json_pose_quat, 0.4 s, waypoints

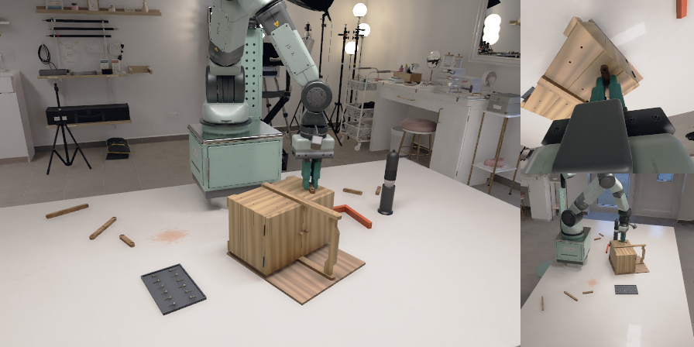R 350 87 176, 0 -1 -100, 24 97 0, 12. Camera 1160 -374 549, -87 35 -35, 37 93 2
{"arm": {"position": [0.350, 0.087, 0.176], "rotation": [0.003, 0.119, 0.993, -0.003], "gripper": 0.012}}

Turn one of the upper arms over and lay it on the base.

{"arm": {"position": [0.350, 0.087, 0.175], "gripper": 0.027}}
